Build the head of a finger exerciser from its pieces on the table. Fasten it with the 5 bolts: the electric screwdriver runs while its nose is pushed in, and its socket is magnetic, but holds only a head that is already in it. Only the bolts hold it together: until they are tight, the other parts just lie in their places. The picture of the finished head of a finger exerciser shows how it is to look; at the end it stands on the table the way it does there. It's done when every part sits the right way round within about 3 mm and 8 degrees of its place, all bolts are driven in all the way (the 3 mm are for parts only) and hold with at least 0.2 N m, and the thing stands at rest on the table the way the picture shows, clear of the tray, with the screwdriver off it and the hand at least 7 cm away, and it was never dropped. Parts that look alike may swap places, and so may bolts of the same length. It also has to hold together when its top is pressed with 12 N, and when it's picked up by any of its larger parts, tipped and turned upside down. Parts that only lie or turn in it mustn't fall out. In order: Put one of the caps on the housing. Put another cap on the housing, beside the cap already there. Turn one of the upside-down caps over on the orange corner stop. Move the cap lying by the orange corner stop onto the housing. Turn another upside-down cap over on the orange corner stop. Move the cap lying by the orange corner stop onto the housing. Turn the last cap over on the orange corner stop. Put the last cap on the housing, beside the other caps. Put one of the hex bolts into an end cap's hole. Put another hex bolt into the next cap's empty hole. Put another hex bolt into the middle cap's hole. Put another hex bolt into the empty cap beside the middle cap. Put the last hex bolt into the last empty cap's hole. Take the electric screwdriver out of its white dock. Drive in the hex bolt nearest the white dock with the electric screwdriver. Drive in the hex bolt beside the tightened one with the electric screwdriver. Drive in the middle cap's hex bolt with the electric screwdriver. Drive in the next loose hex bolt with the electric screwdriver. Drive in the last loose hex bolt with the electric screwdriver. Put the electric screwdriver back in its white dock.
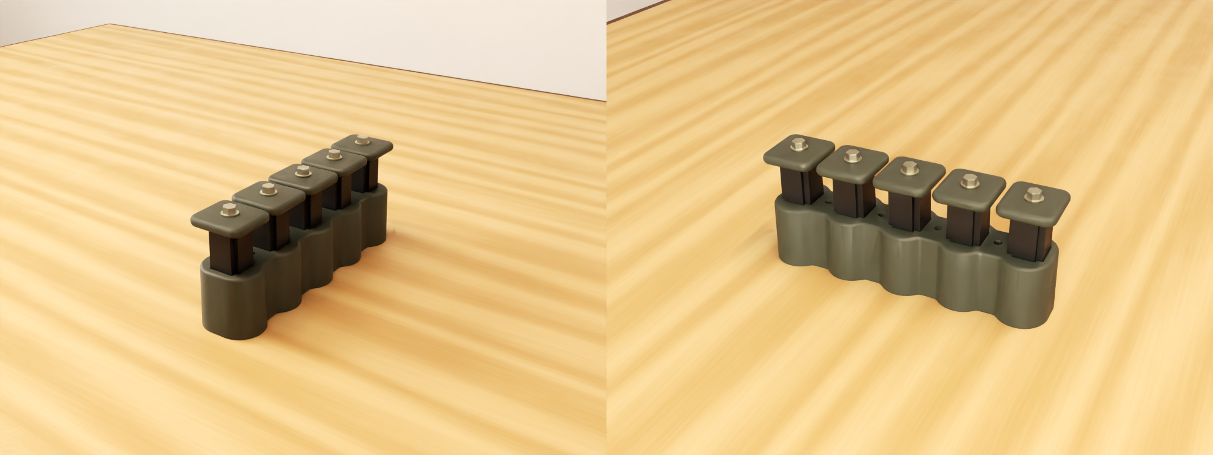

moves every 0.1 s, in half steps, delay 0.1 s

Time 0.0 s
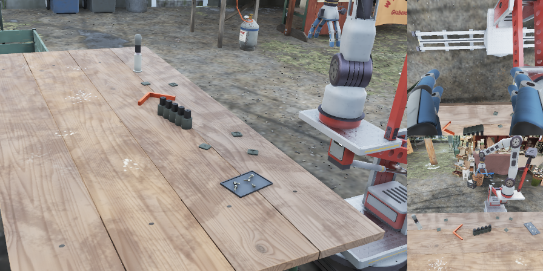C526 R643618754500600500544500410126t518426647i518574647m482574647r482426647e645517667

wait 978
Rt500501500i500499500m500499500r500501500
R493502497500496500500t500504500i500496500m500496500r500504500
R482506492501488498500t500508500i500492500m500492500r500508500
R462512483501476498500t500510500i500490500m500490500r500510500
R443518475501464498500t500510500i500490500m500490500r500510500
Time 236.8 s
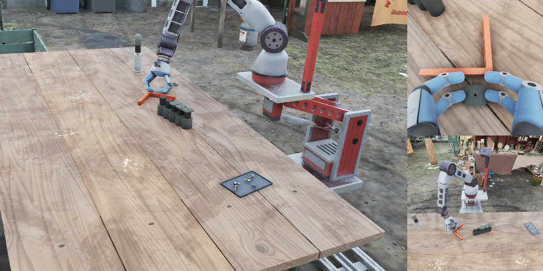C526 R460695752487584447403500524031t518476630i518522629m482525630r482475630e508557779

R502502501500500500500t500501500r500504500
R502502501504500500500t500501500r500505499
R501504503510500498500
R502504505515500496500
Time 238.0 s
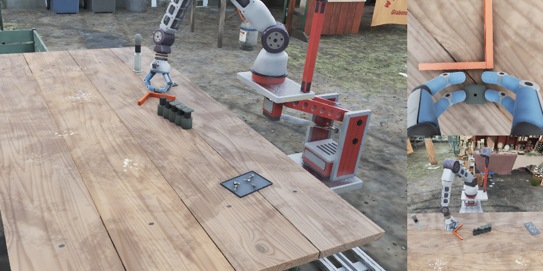C526 R461693755493596471403500525025t518477630i518519629m482525630r482475630e512551771

R500486500
R500492500
hold
hold
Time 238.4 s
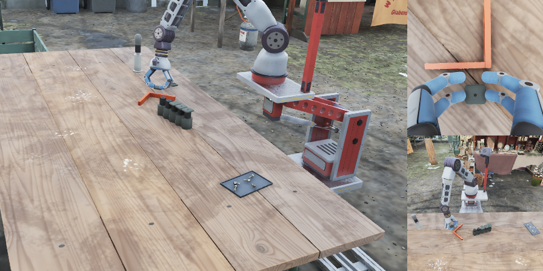C526 R461690755493596472403500525025t518477630i518519629m482525630r482475630e514549771

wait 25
R501494494500498500500
R503486484500494500500
R508474468500486500500
R514466454500478500500
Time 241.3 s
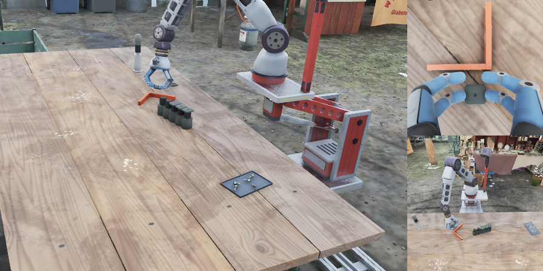C526 R461689754493596472403500523025t518477630i518519629m482525630r482475630e514548770

R518458436498472499500
R522454422498466499500
R521454415500464500500
R521460415500462500500
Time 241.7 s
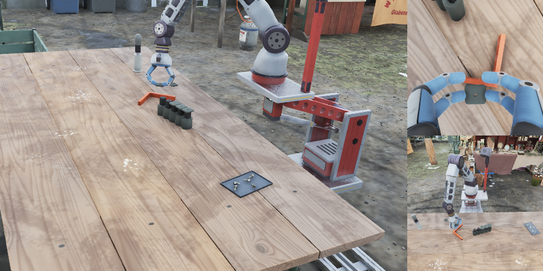C526 R465681742499596471400500504025t518477630i518518629m482525630r482475630e519543763

R518468412498460499500
R517472409498460499500
R520476408498460499500
R523476410498458499500
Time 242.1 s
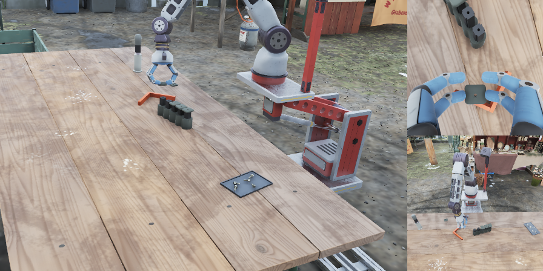C526 R469674724507596471403500477025t518477630i518518629m482525630r482475630e524541754

R526482409498458499500
R525488406498458499500
R524498412498460499500
R521504424498466499500
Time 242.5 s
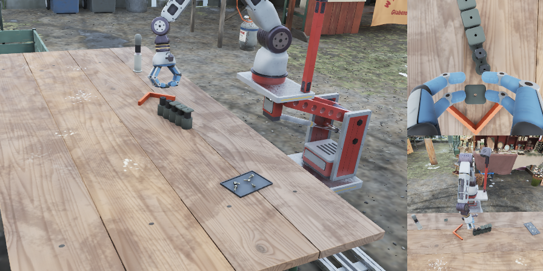C526 R475670703516595475416500446025t518477630i518518629m482525630r482475630e526542741

R516506446498476499500
R508504467497484501500
R505504485500492500500
R501502494
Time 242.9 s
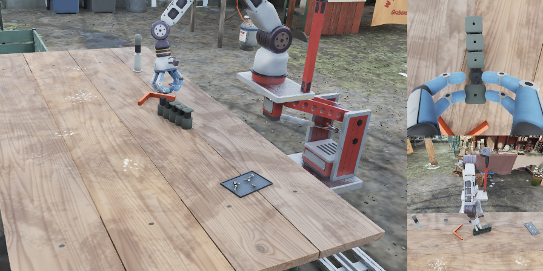C526 R478670693520595477425500434025t518477630i518518629m482525630r482475630e526544736

R499500497500500500500
R500498500
hold
hold
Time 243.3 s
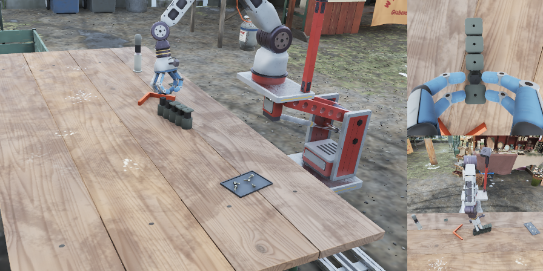C526 R478671692520595477426500433025t518477630i518518629m482525630r482475630e526544736

hold
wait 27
R501502498497500501500
R503504497496500500500
R506504496490500502500
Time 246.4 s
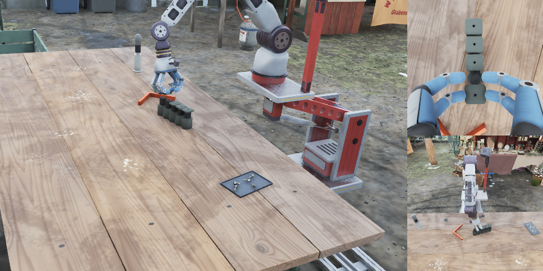C526 R478671692520595476426499433025t518477630i518518629m482525630r482475630e526544736

R509506495486500502500
R513508495482502505500
R514512493482502505500
R512512492485500504500
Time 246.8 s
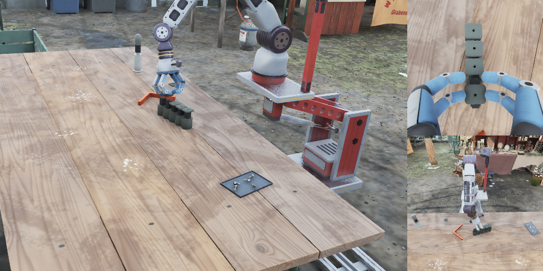C526 R480672691518593467425490434025t518477630i518518629m482525630r482475630e526543737

R508514493488500503500
R506514496
R503514499496500500500
R500510500
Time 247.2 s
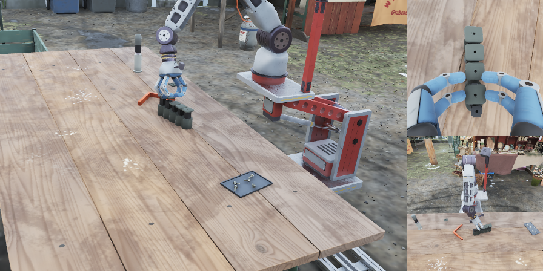C526 R482675689516590460426484435025t518477630i518518629m482525630r482475630e525544738

R500508500
R501504498i500501501m500496499r500503499
R500502496t500499501i500504502m500498500r500502500
Rt500498501i500506502m500500501r500501501
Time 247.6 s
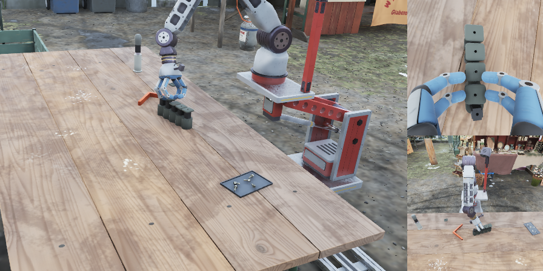C526 R482676689516590459426484435026t518477630i518519629m482525630r482475630e524545738

R500500496
R500500496
R500500496
R499502497505500498500m500499499
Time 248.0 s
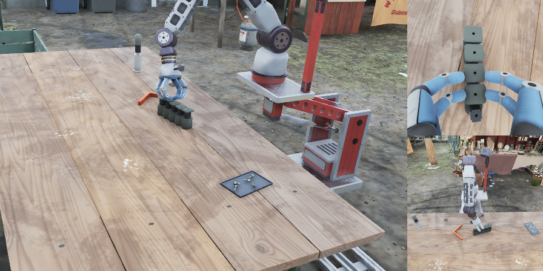C526 R482676688516590459426484435033t518476630i518524631m482525631r482476631e524545737

R499504497510500498500
R500504496514500498500
R501504498514500498500
R501504498513500499500
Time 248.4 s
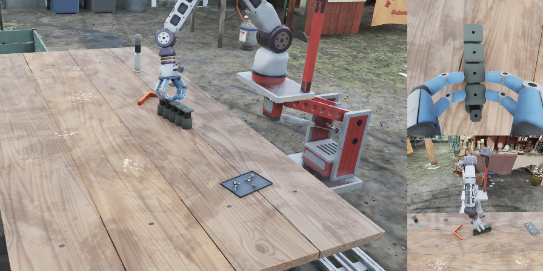C526 R482677688517592466426490434033t518475631i518524631m482525630r482475631e524545736

R500504500508500501500
R500502500505500502500
R500502500m500499500
Rr500501499
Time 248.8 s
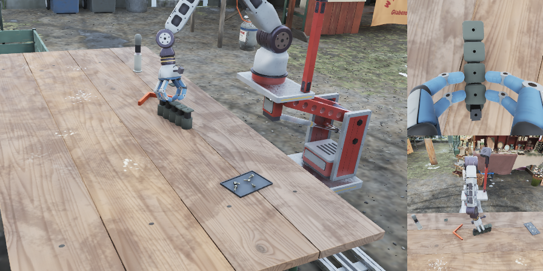C526 R482677688516594472426493434033t518475631i518524631m482525630r482475631e525545734

hold
hold
Rt500498500i500502500m500501500r500498500
Rt500494500i500506500m500505500r500494500
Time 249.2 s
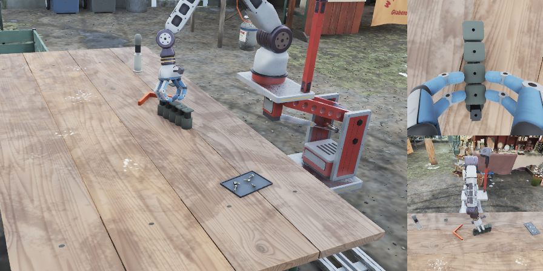C526 R482677688516594472426493434033t518475631i518524631m482525631r482475630e525545734

Rt500493500i500507500m500508500r500491500
Rt500495500m500506500r500494500
Rt500498500m500503500
Rr500500501
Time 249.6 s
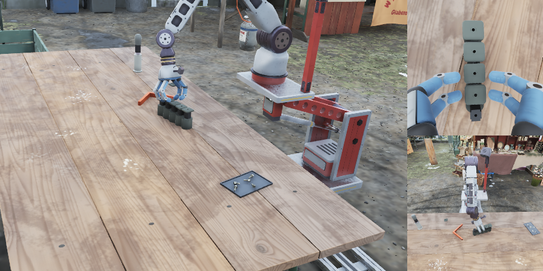C526 R482678688516594472426493434047t518468631i518531631m482532631r482468630e525546734

hold
R500498500
R500494500501500498500
R499486502503500497500
R497480503505500498500
R493476506507500499500
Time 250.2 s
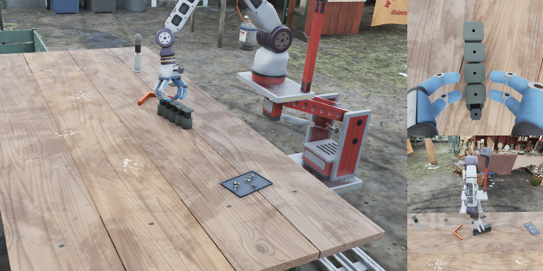C526 R482676688518595472426494434047t518468631i518532631m482532631r482468631e526545734

R490476507508500497500
R491482509
R492488507503500497500
hold
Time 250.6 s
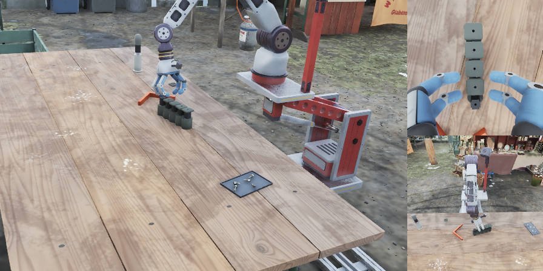C526 R480672690519595477425499433047t518468631i518532631m482532631r482468631e527544735

hold
hold
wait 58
R500500509500504500500
R502498521500510500500
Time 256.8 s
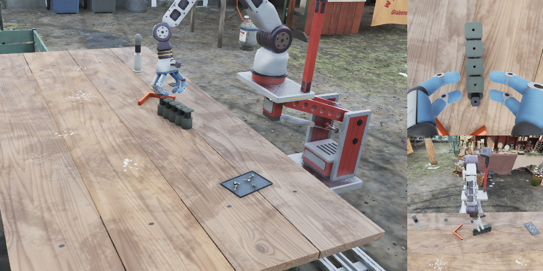C526 R480671690519595477425499433047t518468631i518532631m482532631r482468631e527544735

R498496543500520500500
R495496564498530499500
R494500587496540498500
R497508599496548498500
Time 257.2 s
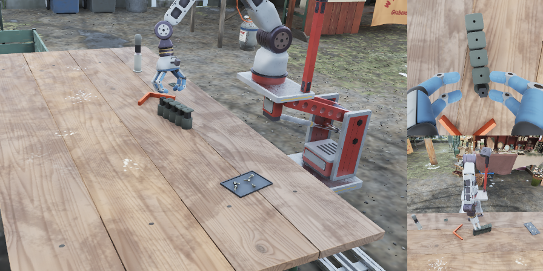C526 R479671700516595474415499447047t518468631i518532631m482532631r482468631e528540743

R498512607496552498500
R502514608496552498500
R503516611498552499500
R502520613498552499500
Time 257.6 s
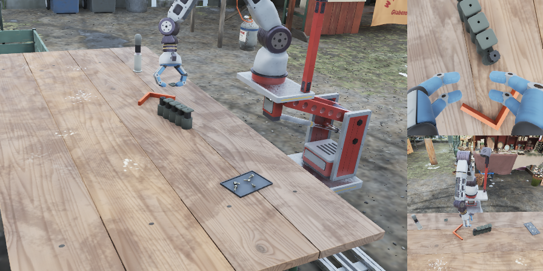C526 R478673719507594467403499476047t518468631i518532631m482532631r482468631e528537752

R500522612498552499500
R499522609498552499500
R501522610497552501500
R500520612497550501500
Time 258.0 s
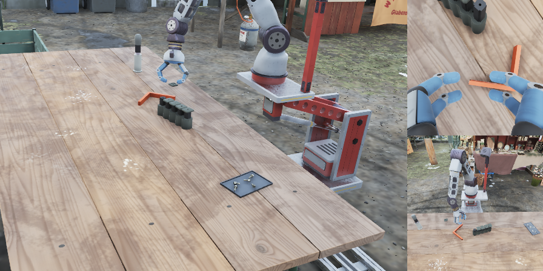C526 R478677744494593465402500517047t518468631i518532631m482532631r482468631e528536768

R499520614497550501500
R498524611497548501500
R496530610497548501500
R497532608497548501500
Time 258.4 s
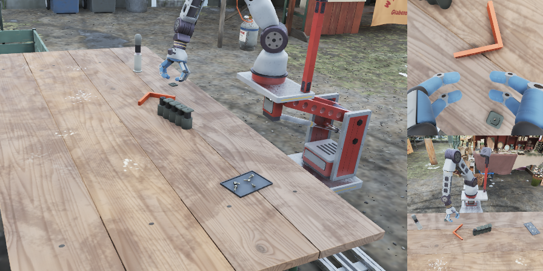C526 R477681765482592466411500547047t518468631i518532631m482532631r482468631e527537779

R499530600499546502500
R502528589499540502500
R501522566499530502500
R500516544501520503500
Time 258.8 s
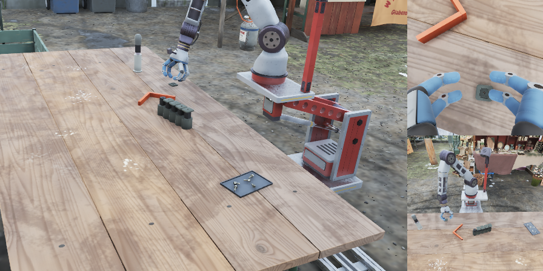C526 R476687785472592472430501572047t518468631i518532631m482532631r482468631e526542791

R497508521502510501500
hold
hold
hold
